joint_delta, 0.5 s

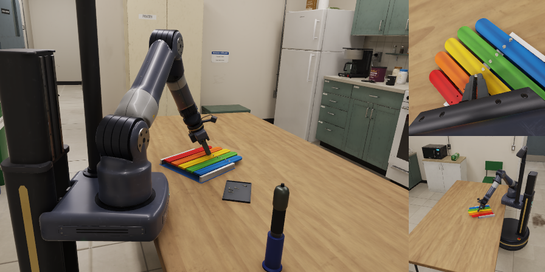R joints -71 55 78 -38 35 86, 319 509 43, 42 14 -90, 25 -97 -3, 6. Torso joints 472. Base. Camera 234 -770 522, 5 95 -30, 100 -4 4

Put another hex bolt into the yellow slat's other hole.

R501500501499497495515 B500500500
